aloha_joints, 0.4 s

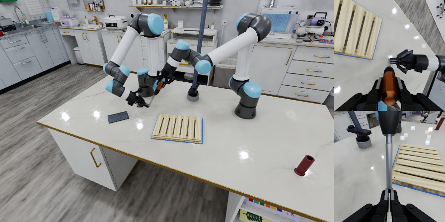R joints -19 1 132 89 59 29, 358 -251 105, -38 68 -63, 87 49 -1, 2. L joints 53 5 109 144 86 -96, 302 -149 265, 24 -43 -87, 44 -75 50, 29. Camera 1223 292 805, -73 -32 -60, -39 92 -3
[0.926, 0.088, 1.910, 2.517, 1.509, -1.673, 0.34, -0.332, 0.009, 2.300, 1.558, 1.034, 0.513, 0.03]

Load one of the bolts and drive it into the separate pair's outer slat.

[0.927, 0.094, 1.913, 2.530, 1.511, -1.673, 0.12, -0.335, 0.016, 2.298, 1.553, 1.035, 0.507, 0.00]
